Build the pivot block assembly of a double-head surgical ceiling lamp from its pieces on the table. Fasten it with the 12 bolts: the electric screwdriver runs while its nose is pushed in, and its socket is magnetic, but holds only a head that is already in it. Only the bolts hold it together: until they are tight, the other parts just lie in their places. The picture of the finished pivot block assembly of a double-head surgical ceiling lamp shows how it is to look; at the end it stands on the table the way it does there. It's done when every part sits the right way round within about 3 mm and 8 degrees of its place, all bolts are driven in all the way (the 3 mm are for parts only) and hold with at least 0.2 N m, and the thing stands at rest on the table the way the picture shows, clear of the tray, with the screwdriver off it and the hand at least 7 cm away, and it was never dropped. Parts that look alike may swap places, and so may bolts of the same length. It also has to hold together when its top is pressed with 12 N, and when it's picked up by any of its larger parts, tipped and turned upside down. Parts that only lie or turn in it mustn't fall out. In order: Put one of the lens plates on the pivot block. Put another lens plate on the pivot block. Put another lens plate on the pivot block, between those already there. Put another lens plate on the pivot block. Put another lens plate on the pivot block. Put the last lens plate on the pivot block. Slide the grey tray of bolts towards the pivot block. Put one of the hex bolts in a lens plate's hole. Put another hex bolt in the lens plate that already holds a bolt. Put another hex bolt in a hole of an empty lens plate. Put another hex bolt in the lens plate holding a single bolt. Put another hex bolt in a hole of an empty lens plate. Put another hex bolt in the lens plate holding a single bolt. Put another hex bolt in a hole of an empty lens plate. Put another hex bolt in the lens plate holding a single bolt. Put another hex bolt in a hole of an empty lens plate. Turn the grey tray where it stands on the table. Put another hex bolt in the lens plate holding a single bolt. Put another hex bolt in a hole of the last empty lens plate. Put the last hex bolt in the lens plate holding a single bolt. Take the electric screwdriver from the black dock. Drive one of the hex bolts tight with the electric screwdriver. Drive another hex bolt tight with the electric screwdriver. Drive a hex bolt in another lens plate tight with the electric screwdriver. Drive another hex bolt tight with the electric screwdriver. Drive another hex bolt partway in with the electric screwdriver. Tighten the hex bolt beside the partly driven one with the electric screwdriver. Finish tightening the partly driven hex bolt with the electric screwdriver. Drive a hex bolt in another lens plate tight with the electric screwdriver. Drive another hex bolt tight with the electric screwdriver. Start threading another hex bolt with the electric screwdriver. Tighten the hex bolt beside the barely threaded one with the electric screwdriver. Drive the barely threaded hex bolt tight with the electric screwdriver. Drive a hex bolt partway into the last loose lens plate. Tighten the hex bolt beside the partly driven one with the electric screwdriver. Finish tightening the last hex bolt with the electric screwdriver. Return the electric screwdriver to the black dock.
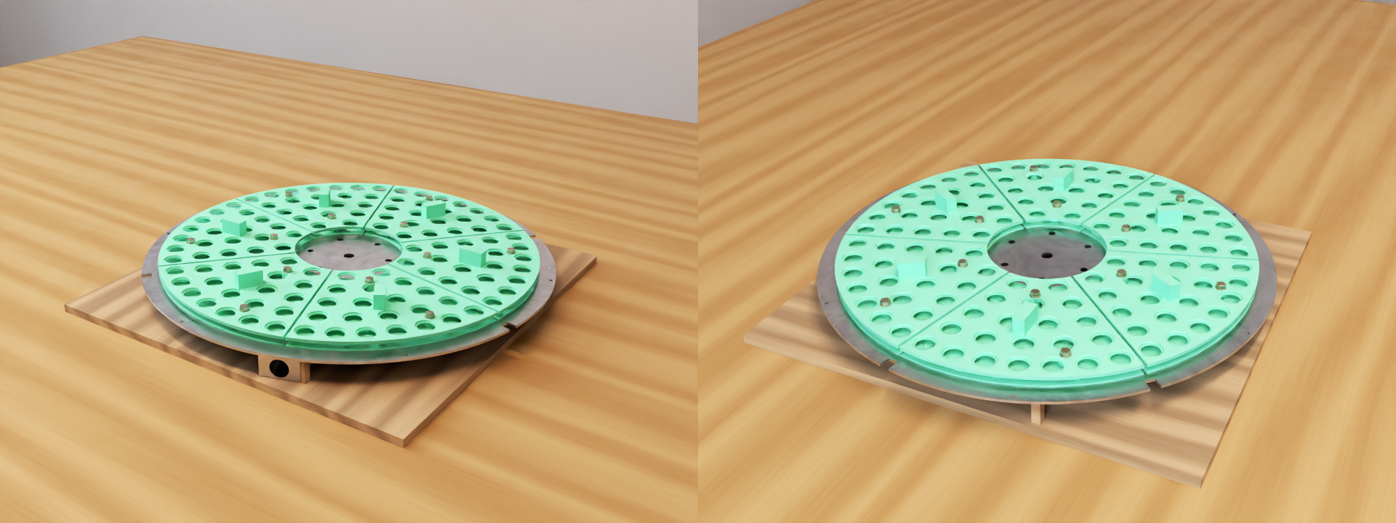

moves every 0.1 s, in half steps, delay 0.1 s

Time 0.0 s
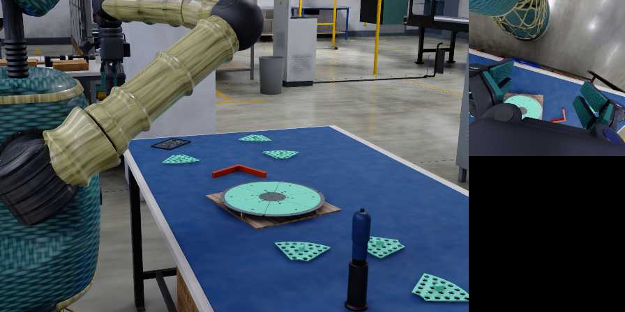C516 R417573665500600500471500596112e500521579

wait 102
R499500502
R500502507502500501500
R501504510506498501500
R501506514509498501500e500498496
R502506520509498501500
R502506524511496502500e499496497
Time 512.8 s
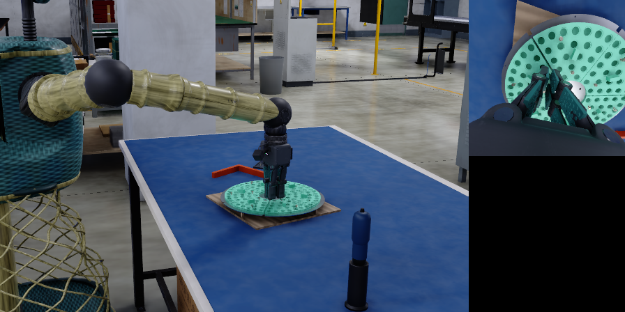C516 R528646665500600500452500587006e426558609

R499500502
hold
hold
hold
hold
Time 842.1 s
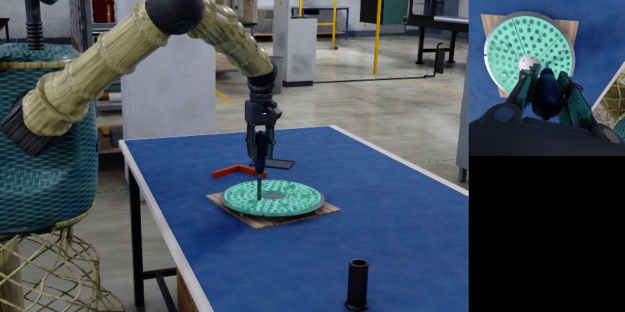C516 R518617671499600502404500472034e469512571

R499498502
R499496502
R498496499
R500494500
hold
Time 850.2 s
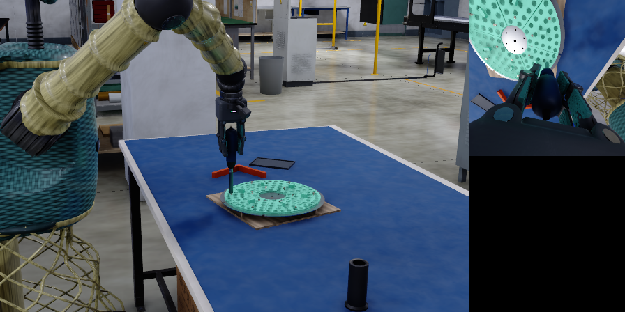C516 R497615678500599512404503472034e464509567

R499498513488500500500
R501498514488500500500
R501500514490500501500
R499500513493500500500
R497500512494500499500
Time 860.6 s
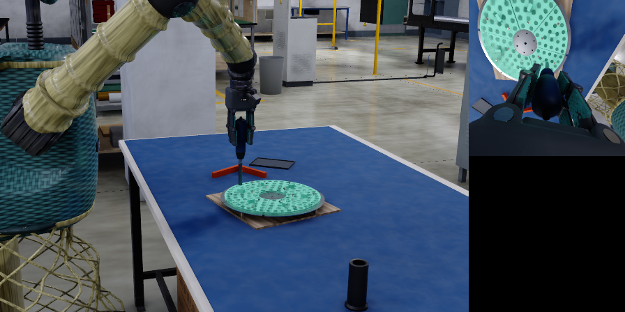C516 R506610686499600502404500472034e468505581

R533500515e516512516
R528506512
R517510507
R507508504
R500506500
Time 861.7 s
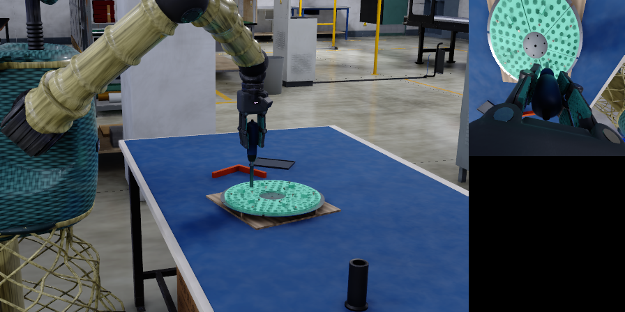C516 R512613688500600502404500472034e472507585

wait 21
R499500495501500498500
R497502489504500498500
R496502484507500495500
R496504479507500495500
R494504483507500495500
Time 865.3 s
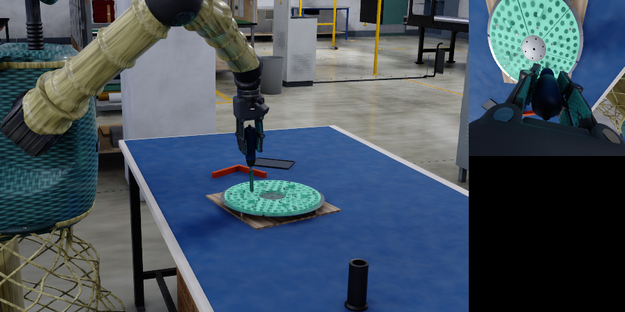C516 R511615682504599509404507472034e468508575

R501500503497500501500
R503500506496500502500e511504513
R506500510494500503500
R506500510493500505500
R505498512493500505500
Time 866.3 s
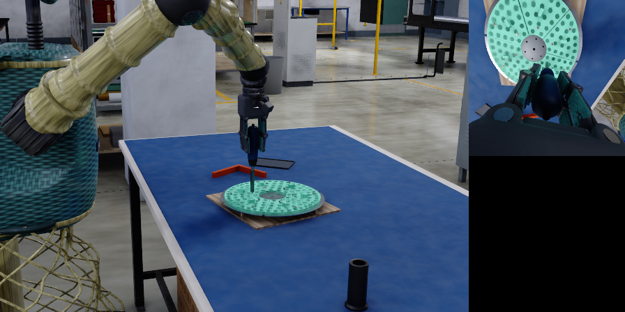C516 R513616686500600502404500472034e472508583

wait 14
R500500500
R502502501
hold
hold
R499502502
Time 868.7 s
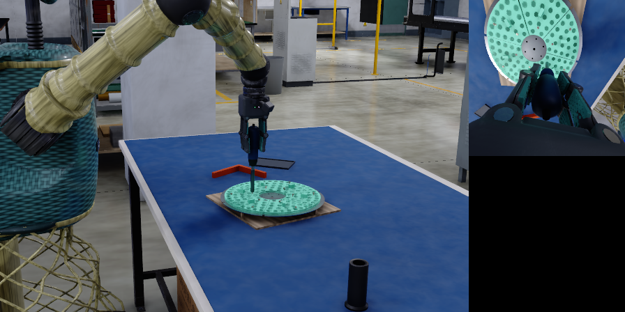C516 R513616686499600501404499472034e473509584

R498506499
hold
hold
hold
R500506500
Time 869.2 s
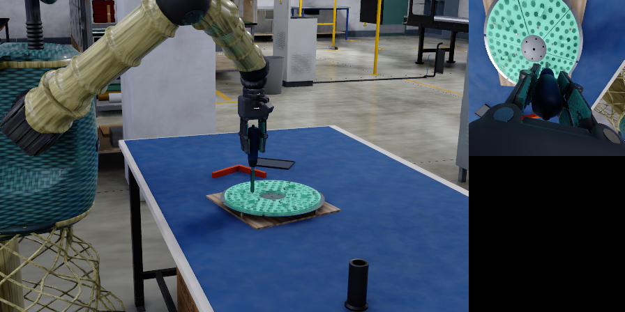C516 R513616686500600501404500472034e472508584

hold
hold
hold
R499506502
hold
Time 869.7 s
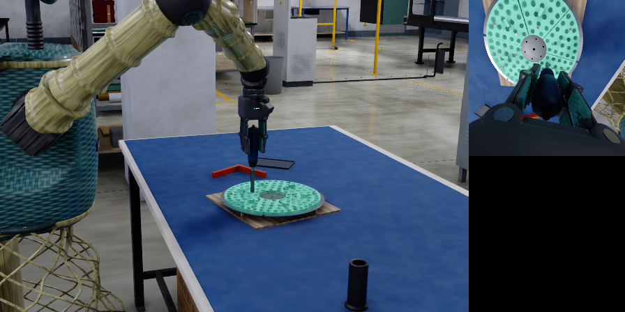C516 R513616686500600501404500472034e473509584

hold
R500506500
hold
hold
hold
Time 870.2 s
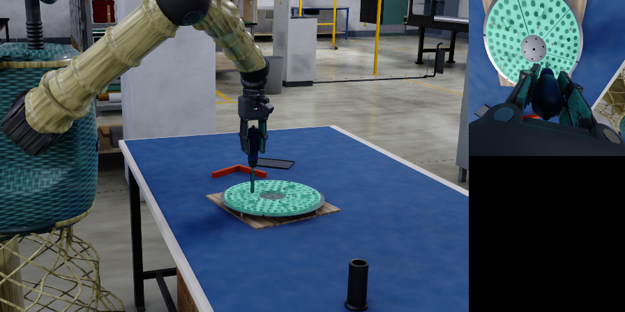C516 R513617686500600501404500472034e473509584

hold
hold
R500506500
hold
hold
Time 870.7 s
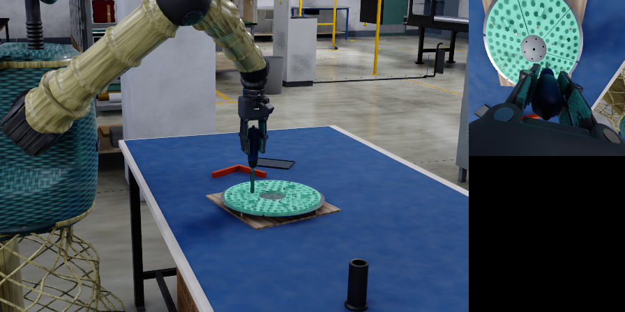C516 R513617686499600501404500472034e473509584

hold
hold
R500506500
hold
hold
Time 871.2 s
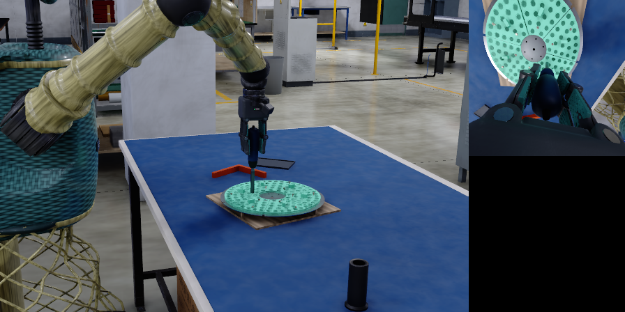C516 R513617686499600501404500472034e473509584

hold
hold
R500506500
hold
hold
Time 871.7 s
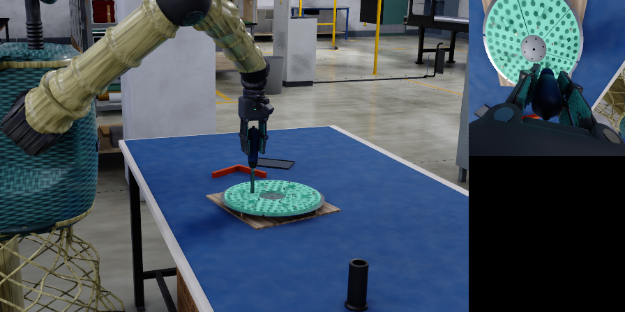C516 R513617686499600501404500472034e473509584

R499506502
hold
R500506500
hold
hold
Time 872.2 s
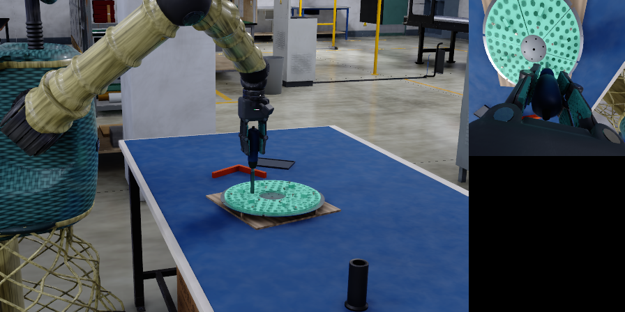C516 R513617686499600501404500472034e473509584

hold
hold
hold
R500506500
hold
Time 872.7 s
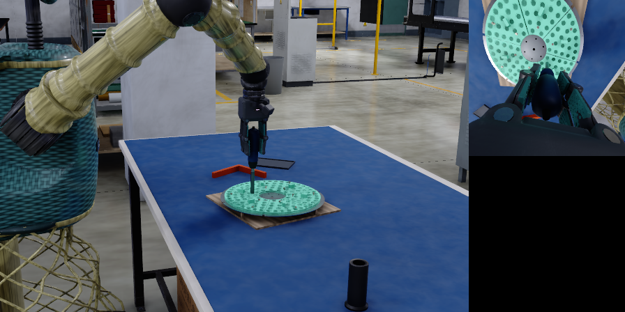C516 R513618686499600501404500471034e473509584

R499506502
hold
R500508500
hold
hold
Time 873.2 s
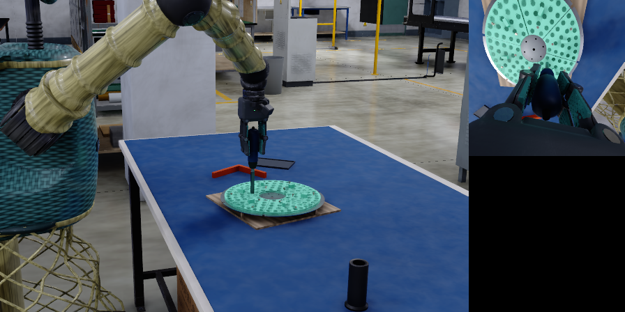C516 R513618686500600501404500472034e473509584

hold
hold
hold
hold
hold
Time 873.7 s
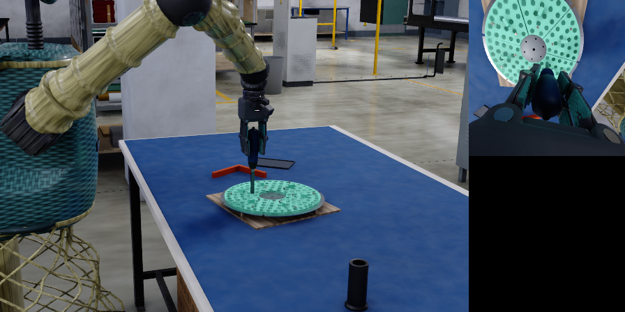C516 R513618686499600501404500472034e473509584

hold
R500504500
R500500500
R500496500
R500496500
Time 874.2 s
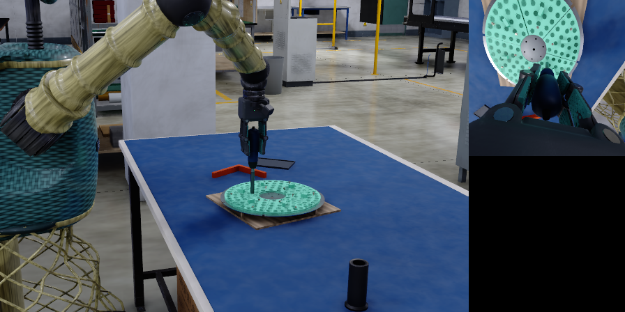C516 R513617686499600502404500472034e473509584

R500496500
R500494500e500504496
hold
R500492500
hold
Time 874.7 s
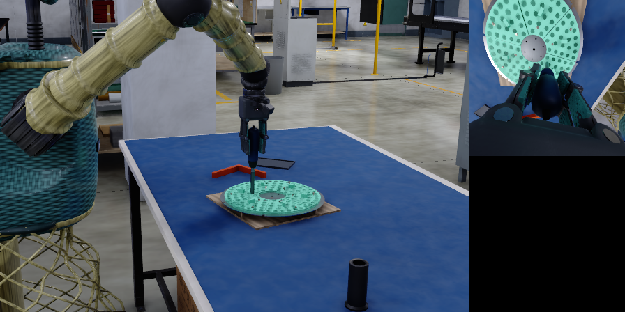C516 R513617686499600502404500472034e473510583

R500490500
R502492501
R499496502
R497496501
hold
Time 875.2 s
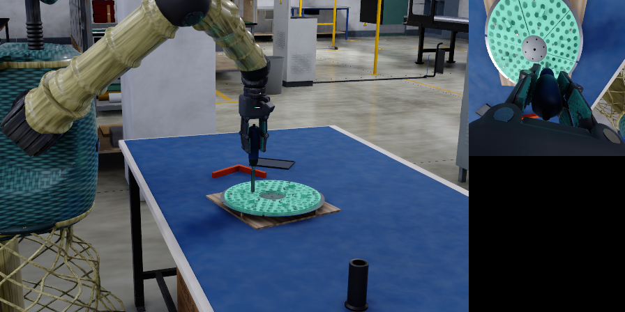C516 R513616686499600502404500472034e472509583

hold
hold
hold
hold
hold
hold
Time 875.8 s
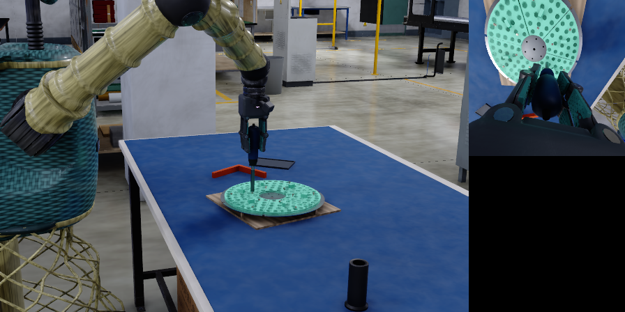C516 R513615685499600502404500472034e472509583

hold
R499496502
R499492502
R500490500
R496486500
R488484497
R477482496
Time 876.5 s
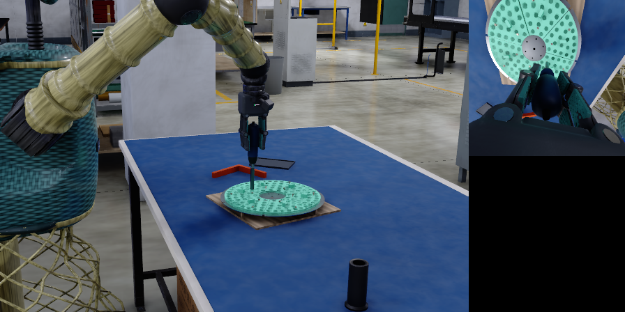C516 R512613685499600502404500472034e471507582

R466482494
R459486495e483488486
R456492493
R458498492
R462502494
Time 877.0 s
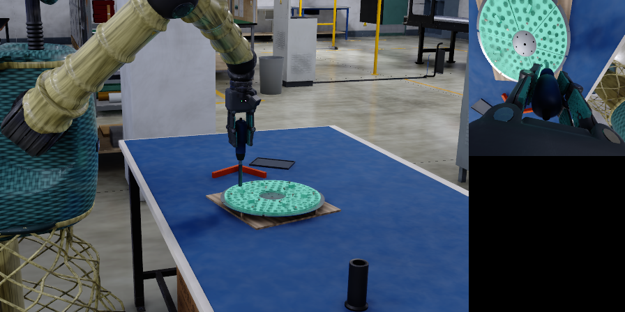C516 R502611683500600502404500472034e466504579

R470508496
R481512496e502504497
R494512499
R497510501
R497506501
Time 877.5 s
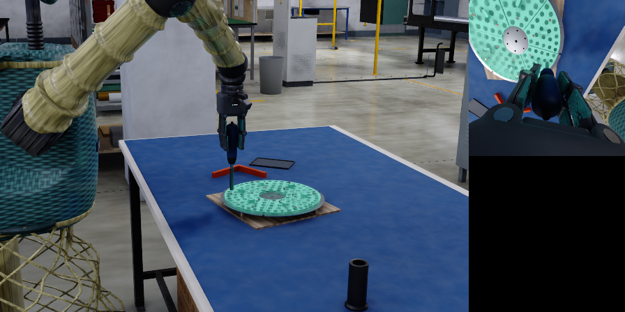C516 R498614683499600502404500472034e466504578

R497502501
R500502500
hold
hold
hold
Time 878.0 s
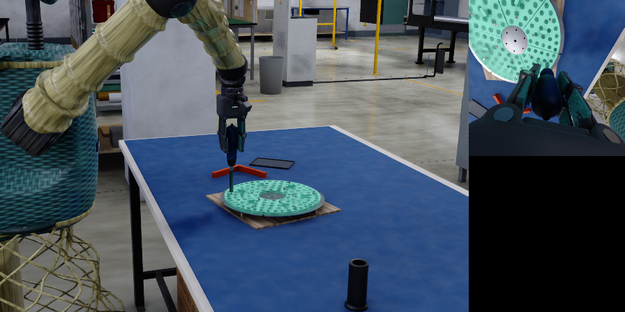C516 R498615683499600502404500472034e466504578

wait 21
R500500500
R500504500
R498508499
R497510501
R499508502
R500510500
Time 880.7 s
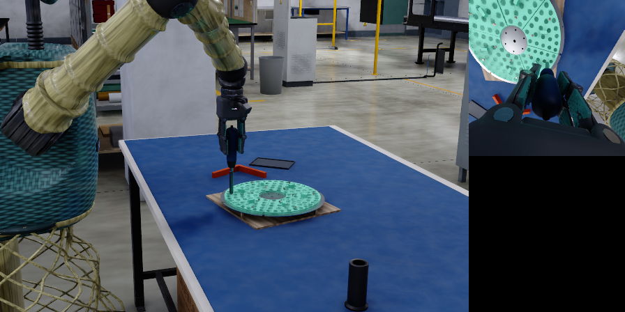C516 R497616683500600502404500472034e467504579

hold
hold
R502504501
R501504503
R499506502
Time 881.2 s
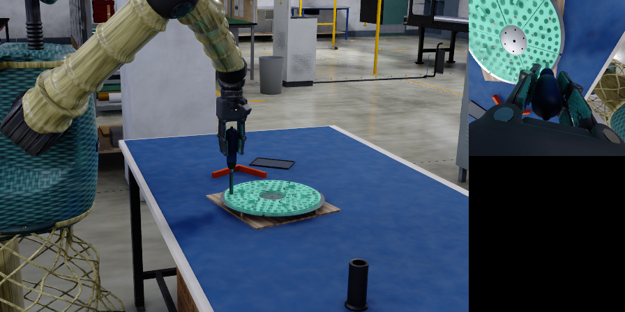C516 R498617683499600502404500472034e467505579

hold
R497504501
R498504499
hold
R501506498
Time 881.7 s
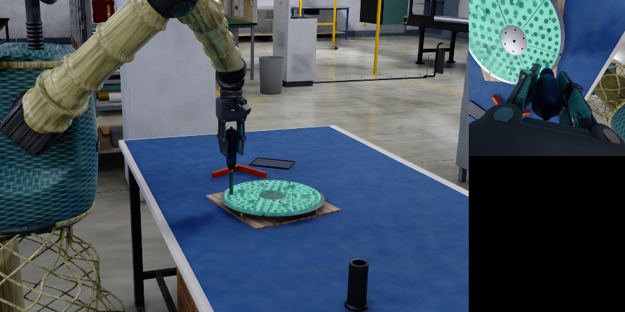C516 R497617683500600502404501472034e467504579

hold
hold
R502504501
R501506503
hold
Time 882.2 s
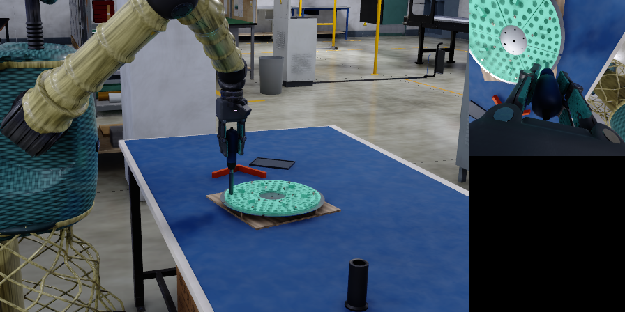C516 R498617682499600502404500472034e467505579

R499504502
R497504501
R497506501500500500500
R498506499
hold
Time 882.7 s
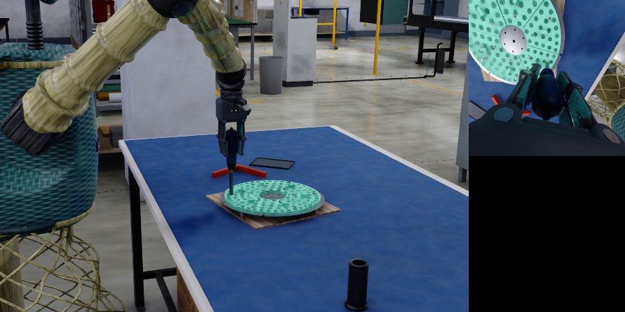C516 R497618683500600501404501472034e467504580

R500506500
hold
hold
hold
hold
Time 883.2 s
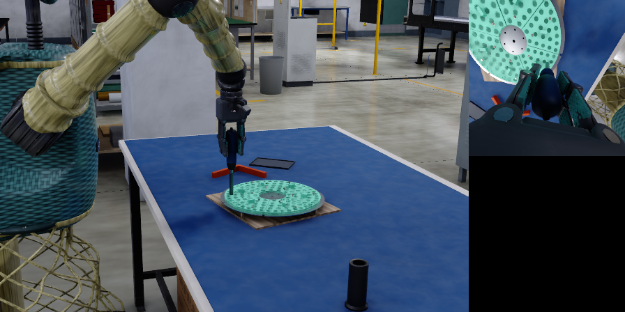C516 R497618683500600501404500472034e467504580

hold
hold
R500506500
hold
hold
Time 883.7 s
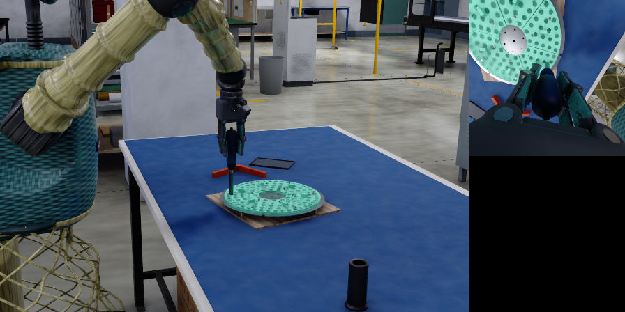C516 R497618683500600501404500472034e467504580

R500506500
R500508500
hold
hold
hold
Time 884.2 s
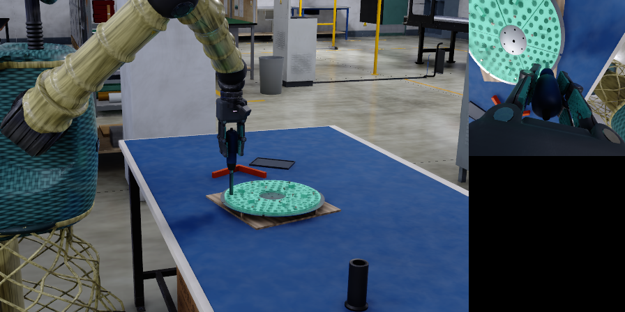C516 R497618683500600501404500472034e467504580

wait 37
R500504500
R500498500
R500496500
R498496499e501506494
hold
R500496500
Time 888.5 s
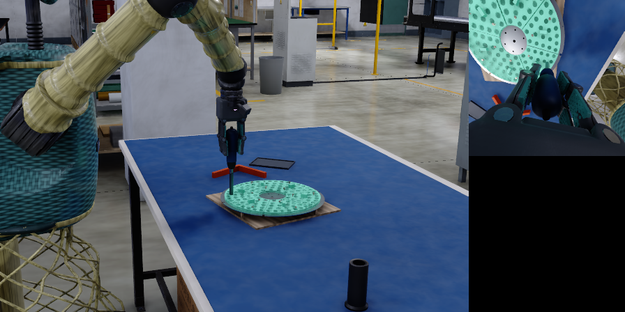C516 R497617683500600501404500472034e467505579

hold
R498494499
R498492499
R500492500
R502492501
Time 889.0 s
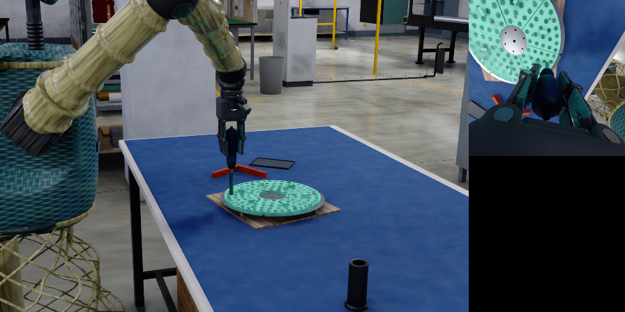C516 R497616682500600502404500472034e467505578

R501496503
R497496501
hold
hold
hold
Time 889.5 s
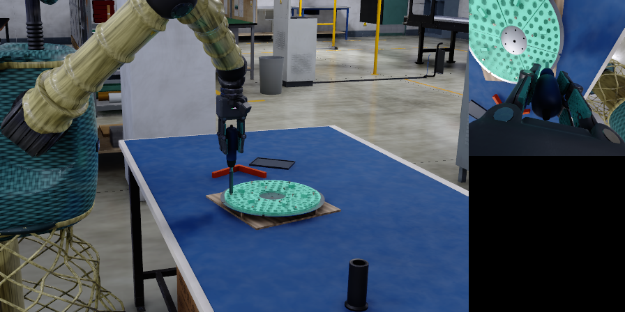C516 R497616682499600501404500472034e467504579

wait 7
R500496500
R500492500
R499488502
R501488498
R504486493
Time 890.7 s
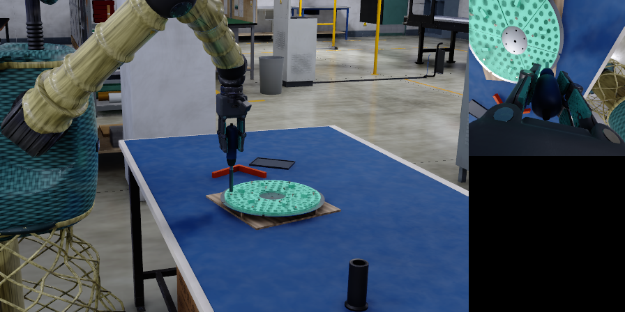C516 R497614682500600501404500472034e466504578

R510486483
R516484472
R522486462
R527486449e487516451
R532490440
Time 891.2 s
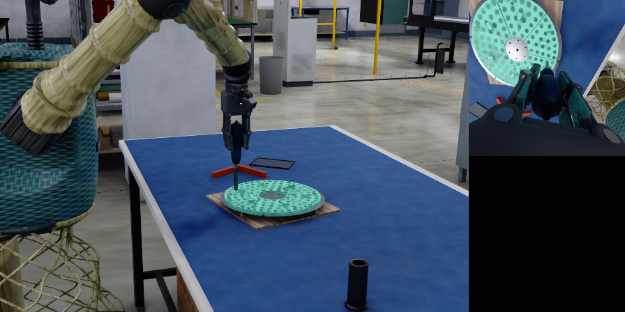C516 R502611674499600501404500472034e463506569

R537494436
R534500441
R529504450
R523508460e494518471
R517510471
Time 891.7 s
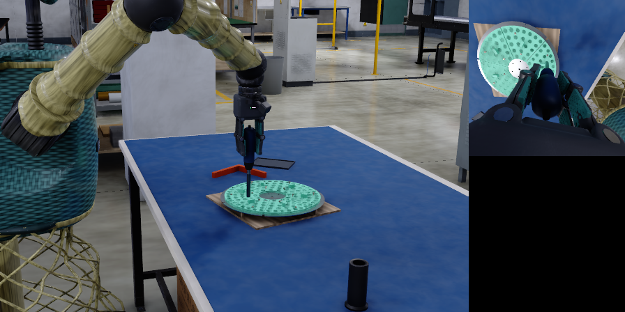C516 R511611659499600502404500472034e460511558

R510512483
R504510493
R500508500
R500506500
R500504500
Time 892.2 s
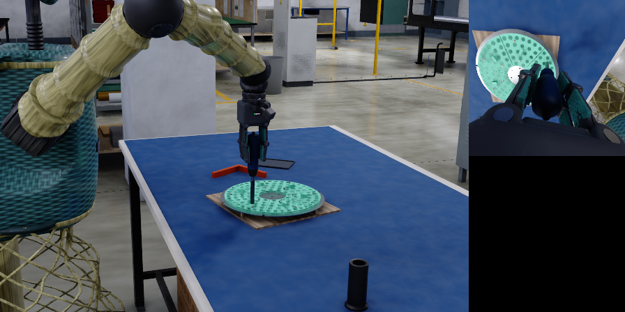C516 R512615656500600501404500472034e460513557

R499502502
R499500502
hold
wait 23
R500500500
R500504500
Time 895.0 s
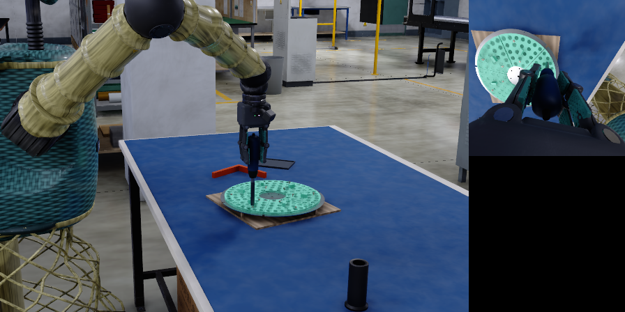C516 R512615656499600501404500472034e460513557

R499508502
R499510502
R499510502
R499506502
R499506502
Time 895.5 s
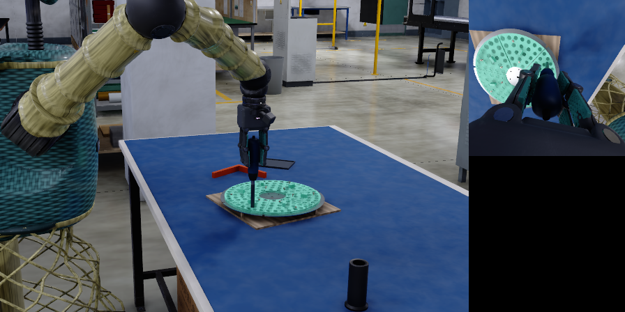C516 R512617656500600501404500472034e461513558

hold
R497506501
R498506499
hold
hold
